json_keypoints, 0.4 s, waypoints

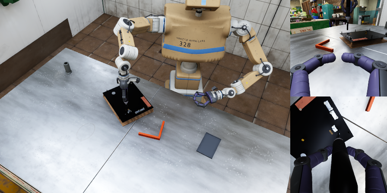R 486 -404 202, 5 1 -100, 100 1 5, 22, tips 0 -18 145, 0 21 146. L 413 7 110, 34 -94 -3, -94 -34 0, 9, tips 0 13 130, 0 -13 131. Base. Camera 1417 -209 1270, -66 -6 -75, -8 100 0
{"right": {"points": [479.6, -404.8, 322.0, 465.0, -404.3, 201.1, 507.1, -404.1, 203.3], "thumb": [0.0, -17.8, 145.3], "index": [0.0, 21.0, 145.9]}, "left": {"points": [372.1, 119.2, 113.8, 399.2, 1.5, 109.8, 426.9, 11.5, 109.8], "thumb": [0.0, 13.3, 130.2], "index": [0.0, -12.8, 130.6]}, "base": [0.0, 0.0, 0.000]}

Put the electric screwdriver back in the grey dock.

{"right": {"points": [479.8, -404.9, 326.9, 472.6, -404.6, 206.3, 499.8, -404.5, 207.8], "thumb": [0.0, 10.1, 131.3], "index": [0.0, -20.0, 122.9]}, "left": {"points": [372.2, 119.4, 115.4, 399.2, 1.6, 111.4, 427.0, 11.7, 111.4], "index": [0.0, -12.9, 130.6]}}
